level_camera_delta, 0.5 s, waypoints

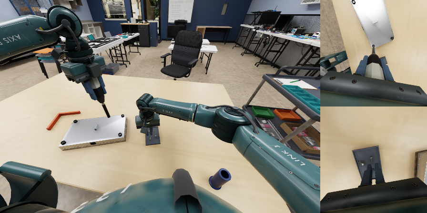R -59 485 342, 1 100 -1, -98 0 -18, 10. L -230 225 333, 0 100 0, 45 0 89, 33. Base. Head 10 41. Camera 522, 0 66 76, 100 0 0

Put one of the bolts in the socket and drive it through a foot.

R501503500501500501501 L501499500500500500467 B500500500 E499500
